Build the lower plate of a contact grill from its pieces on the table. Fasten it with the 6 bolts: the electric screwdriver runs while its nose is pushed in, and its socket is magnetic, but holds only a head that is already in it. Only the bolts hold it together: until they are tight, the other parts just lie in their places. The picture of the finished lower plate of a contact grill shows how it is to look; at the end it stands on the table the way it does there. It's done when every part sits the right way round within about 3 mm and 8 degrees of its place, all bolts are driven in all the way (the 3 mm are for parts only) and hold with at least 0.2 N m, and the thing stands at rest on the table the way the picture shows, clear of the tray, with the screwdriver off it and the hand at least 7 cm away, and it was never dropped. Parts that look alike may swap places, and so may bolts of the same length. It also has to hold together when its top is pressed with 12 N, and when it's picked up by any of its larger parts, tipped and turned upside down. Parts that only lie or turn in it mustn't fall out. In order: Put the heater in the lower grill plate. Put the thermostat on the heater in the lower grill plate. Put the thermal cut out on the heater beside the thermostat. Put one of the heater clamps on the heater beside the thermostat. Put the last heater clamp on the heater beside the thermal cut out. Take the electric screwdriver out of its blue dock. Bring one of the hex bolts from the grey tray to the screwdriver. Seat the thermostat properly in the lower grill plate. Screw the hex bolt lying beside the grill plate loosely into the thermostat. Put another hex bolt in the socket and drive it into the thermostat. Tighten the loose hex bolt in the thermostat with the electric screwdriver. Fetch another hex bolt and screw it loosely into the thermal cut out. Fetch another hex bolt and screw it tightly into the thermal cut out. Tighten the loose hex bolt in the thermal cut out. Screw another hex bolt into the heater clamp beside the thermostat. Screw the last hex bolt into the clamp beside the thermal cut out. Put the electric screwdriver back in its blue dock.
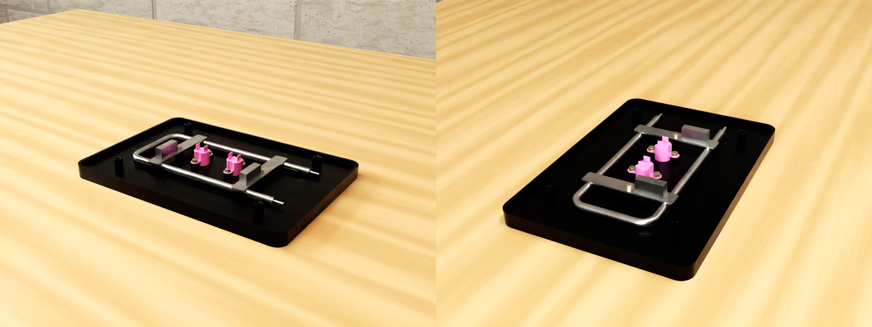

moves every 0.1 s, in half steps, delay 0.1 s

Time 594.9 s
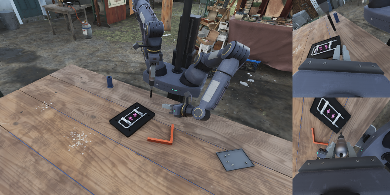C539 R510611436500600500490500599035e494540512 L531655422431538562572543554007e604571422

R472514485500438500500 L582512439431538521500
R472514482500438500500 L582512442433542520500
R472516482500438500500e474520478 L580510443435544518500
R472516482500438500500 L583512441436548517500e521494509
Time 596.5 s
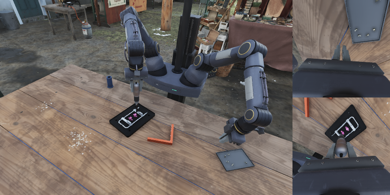C539 R490628421500600501402500479035e478554497 L600665369479596520473514405007e624572426

R498518504 L576508439470572489500
R500508503500500500500 L569512442476564487500
R500502503 L558520454481552487500
L543530467485540489500
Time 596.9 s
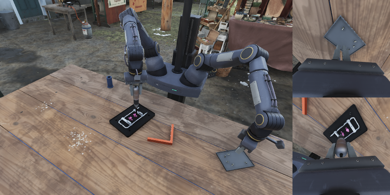C539 R489633421500600501403500475035e477555496 L616668356494600507431500428007e627577423

L529534481491526492500
L512528493495512497500
L503518500
L498506504499502498500
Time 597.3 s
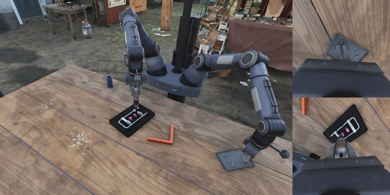C539 R489633421500600501403500475035e477555496 L623674351500600500417500444007e628581421

hold
hold
hold
hold
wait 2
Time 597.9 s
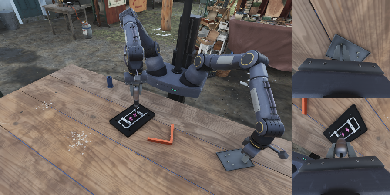C539 R489633421500600501403500475035e477555496 L623675351500600500417500445007e628582421

L500498503
hold
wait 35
R498498501
R498500501
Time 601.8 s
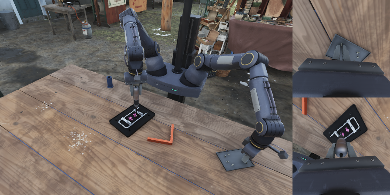C539 R489633421500600501403500475035e477555496 L623675351500600500417500445007e628582421

R498504501
R500506500
R501504502
R500502503
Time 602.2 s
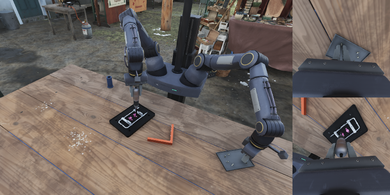C539 R489635420500600501403500475035e477556496 L623675351500600500417500445007e628582421

hold
hold
R500498503
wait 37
R500498503
R498500504
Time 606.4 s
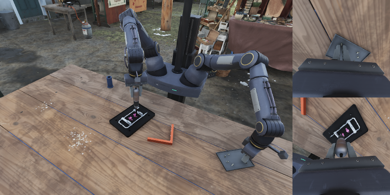C539 R489635420500600501403500475035e477556495 L623675351500600500417500445007e628582421

R498502504
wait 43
R500500503
R500504503
R500506503
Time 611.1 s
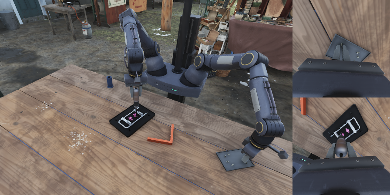C539 R489636421500600501403500475035e477556495 L623675351500600500417500445007e628582421

R500508503
hold
R500506503
hold
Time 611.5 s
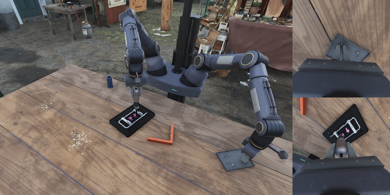C539 R489636421500600501403500475035e477556495 L623675351500600500417500445007e628582421

R498506504
hold
hold
hold
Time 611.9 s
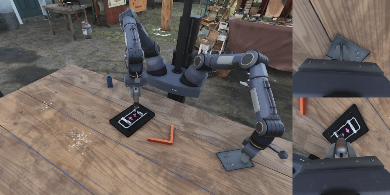C539 R489637421500600501403500475035e477556495 L623675351500600500417500445007e628582421

R498506504
R498504504
R500498503
hold
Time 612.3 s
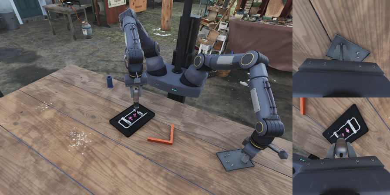C539 R489637421500600501403500475035e477556495 L623675351500600500417500445007e628582421

R500500503
hold
hold
hold
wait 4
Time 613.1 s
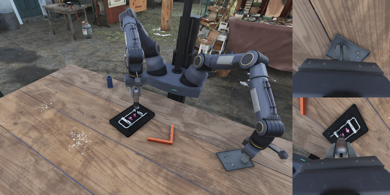C539 R489636421500600501403500475035e477556495 L623675351500600500417500445007e628582421

hold
hold
hold
hold
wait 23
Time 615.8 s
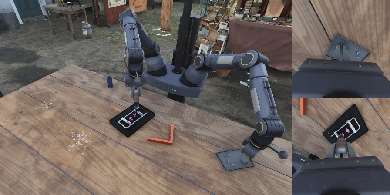C539 R489636421500600501403500475035e477556495 L623675351500600500417500445007e628582421

hold
hold
hold
hold
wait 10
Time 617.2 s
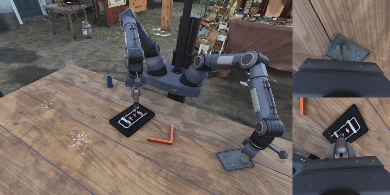C539 R489636421500600501403500475035e477556495 L623675351500600500417500445007e628582421

hold
hold
hold
hold
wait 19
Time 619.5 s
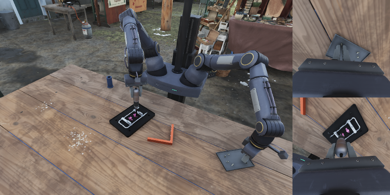C539 R489636421500600501403500475035e477556495 L623675351500600500417500445007e628582421

hold
hold
hold
hold
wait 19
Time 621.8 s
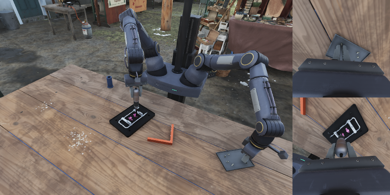C539 R489636421500600501403500475035e477556495 L623675351500600500417500445007e628582421

hold
hold
hold
hold
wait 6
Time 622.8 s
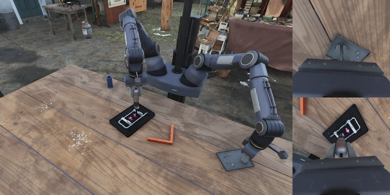C539 R489636421500600501403500475035e477556495 L623675351500600500417500445007e628582421

hold
hold
hold
hold
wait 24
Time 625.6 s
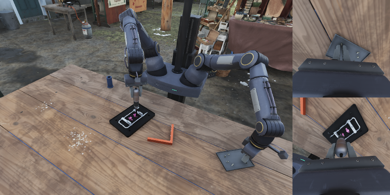C539 R489636421500600501403500475035e477556495 L623675351500600500417500445007e628582421

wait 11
R500500503
R500494503 L498502504
R498486501 L498508504
R498472501 L500512506
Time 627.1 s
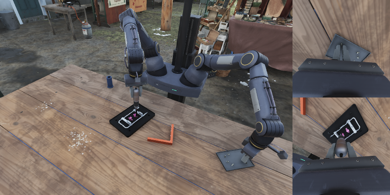C539 R489636421500600501403500475035e477556495 L622676351500600500417500445007e628582421

R498458504 L500512506
R500454503
R500456503 L500502503500500500493
R501464502
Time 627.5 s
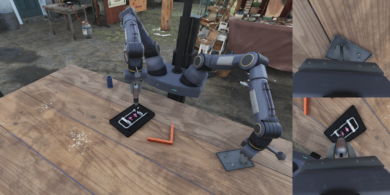C539 R489628421500600501403500475035e478554497 L623678352500600500417500445007e628583421

R501474504
R500484503
R500492503
hold
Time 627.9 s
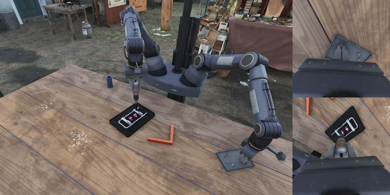C539 R489624421500600501403500475035e478553498 L622678352500600500417500445002e628583420

hold
hold
hold
hold
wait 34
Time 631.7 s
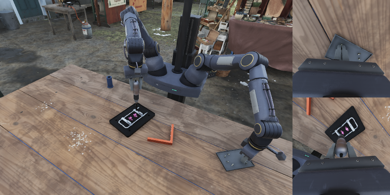C539 R489624421500600501403500475035e479553498 L623678352500600500417500445001e628583421

hold
hold
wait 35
R505494506 L498490501
R513490513 L497480503
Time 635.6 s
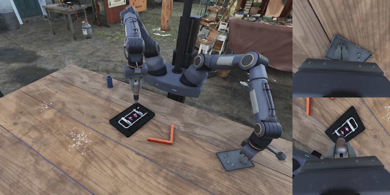C539 R489624421500600501403500475035e479553498 L623678352500600500417500445001e628583421

R527478527 L488466510503492500500
R541468539 L475460521507482502500
R557458549 L456466537514468501500
R568454553 L438478554521456500500
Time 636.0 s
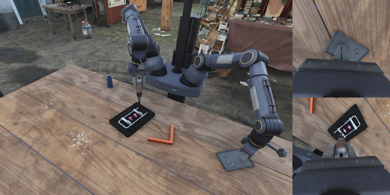C539 R495621425500600501403500476035e480550502 L620673353500600502420501440001e627579422

R568456550 L422488566528444500500
R557462543 L416492571531438497500
R541474531 L413494573533438493500
R528480521 L411494575535436489500
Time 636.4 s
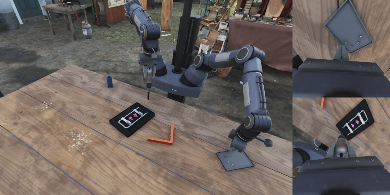C539 R508612435500600501403500476035e484545509 L605670366496598520448515416001e620576422

R514490514 L410492573535438486500
L409490569536438483500
R500496503 L407490570536440480500
L405488574538442476500
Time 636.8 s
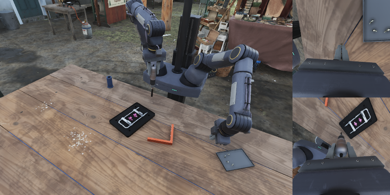C539 R512610437500600501403500475035e485543511 L587669380491591541491540409001e612575420

L410488576538446474500
L413490573538446471500
L413492570538448468500
L410494573539450465500
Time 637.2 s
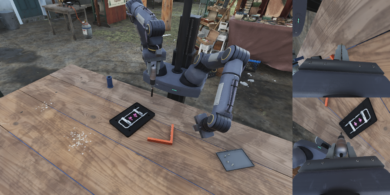C539 R512610437500600501403500475035e485543511 L568667395487579559535560428001e602576419

L407488573540454461500
L407482570542456460500
L406482568541458458500
L404486573541460455500
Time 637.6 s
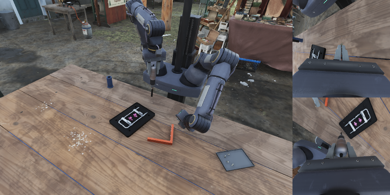C539 R512610437500600501403500475035e485543511 L548665409484564575571561463001e591579418

L406488571541464452500
L409488566543466451500
L415490564541470452500
L421490561540476454500
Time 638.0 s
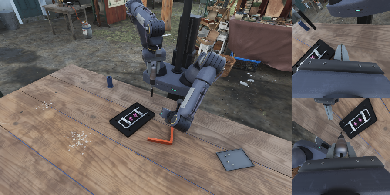C539 R512610437500600501403500475035e485543511 L526662425481543588594533505001e575586418

L434488555532482460500
L448488544526486468500
L468484530516490479500
L484482518509494489500
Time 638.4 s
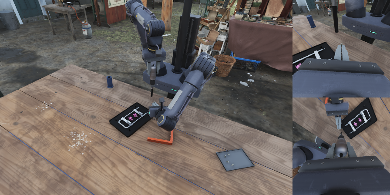C539 R512610437500600501403500475035e485543511 L514660434479529593598507519001e568589419

L494484508505498496500
L498492504502500499500
hold
hold
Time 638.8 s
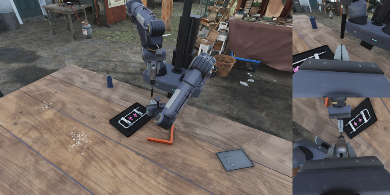C539 R512610437500600501403500475035e485543511 L512658437479526594598500522001e567589420

hold
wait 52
L500492506
L498482507
L498478507
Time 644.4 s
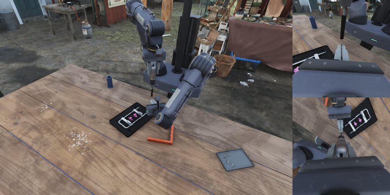C539 R512610437500600501403500475035e485543511 L512657437479526594598501522001e567588420

L500480506
L500484503
L500488503
L501492502
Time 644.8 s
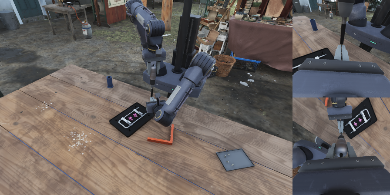C539 R512610437500600501403500475035e485543511 L512654438479526594598501522001e568585421

L501494502
L501494502
hold
hold
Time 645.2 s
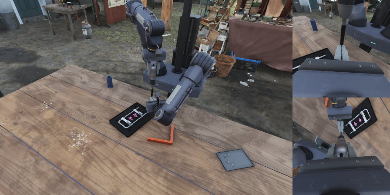C539 R512610437500600501403500475035e485543511 L512653438479527594598501522001e568585421

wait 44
L501498502
L500502500
L502504499
L502504499
hold
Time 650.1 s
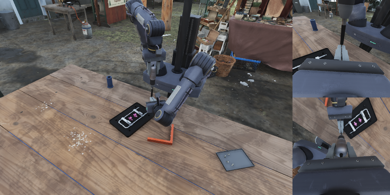C539 R512610437500600501403500475035e485543511 L512653437479526594598501522001e568585421

L500498503
L500496503
hold
L501496502
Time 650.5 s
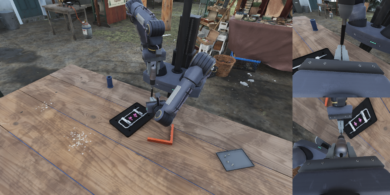C539 R512610437500600501403500475035e485543511 L511653437479526594598501522001e568585421

hold
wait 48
L503496503
L501494504
hold
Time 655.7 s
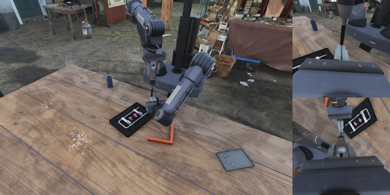C539 R512610437500600501403500475035e485543511 L512653437479526594598501522001e568585421

hold
L501496502
hold
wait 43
R501500502497506500500
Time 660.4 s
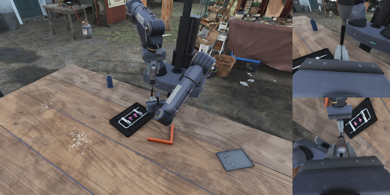C539 R512610437500600501403500475035e485543511 L512653437479527594598501522001e568584421

R503500503498512501500
R503500503500520500500
R503500503500526500500
R501500502499524498500
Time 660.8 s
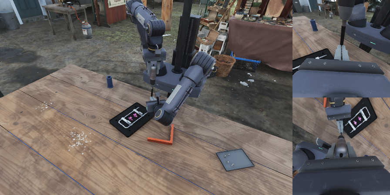C539 R512610438500600501401500483035e486543511 L512652438479526594598501522001e568585421

R500500503500516500500
R500500503500508500500
hold
hold
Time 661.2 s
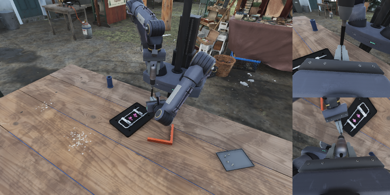C539 R512610438500600501400500496035e486543511 L512653438479526594598501522001e568585421

hold
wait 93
L501498502500500500515
L501498502500500500507
hold
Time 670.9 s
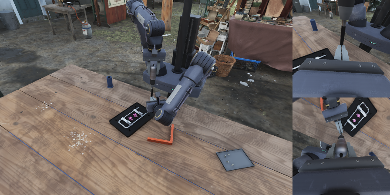C539 R512610438500600501400500496035e486543511 L512652438479527594598501522007e568584422

R501498502
hold
L502498493
L505496481
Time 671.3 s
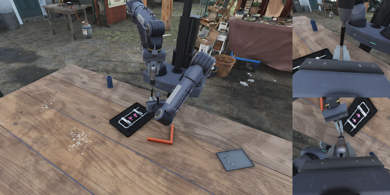C539 R512611438500600501400500496035e486543511 L512652437479526594598501522007e568584422

L517500465495502507500
L533504452486506514500
R494498500 L554508439472510526500e523492494
R487502497 L571512432463516536500
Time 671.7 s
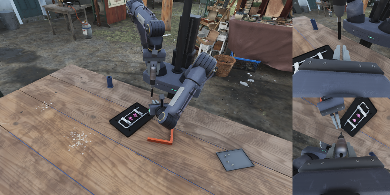C539 R512610438500600501400500496035e486543511 L516653429479531593598509519007e570586420

R471510490 L583516428455524543500
R456518482e478514487 L587518427452528543500
R438528476 L588518424451532541500
R429536471 L586518422451536538500
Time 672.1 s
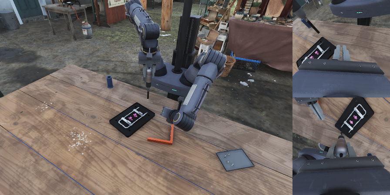C539 R505614434500600501400500496035e484544510 L534656413481554582591540494007e580581419

R423540468 L587516420453540537500
R426538468 L587514420453542534500
R441536474 L587512420453546531500
R459534482 L587512417453550529500
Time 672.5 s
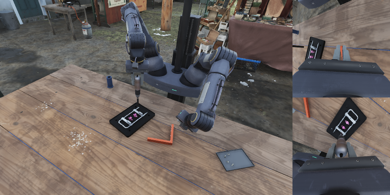C539 R489622428500600501400500496035e479549505 L552660396485575565571554454007e590577419

R477534488 L588512415454552526500
R488534495 L588512415456552522500
R496530501 L590512417456556519500
R500522503 L589510420456558513500
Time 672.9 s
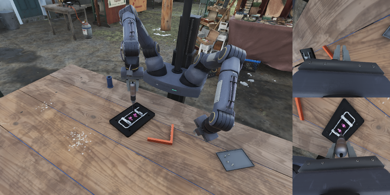C539 R485630425500600501400500496035e477552501 L570663378491590542537542417007e599575419

R501510502 L588508421458558509500
R500504503 L589508420458558506500
L585514426464554504500
R500498503 L572520437469548500500
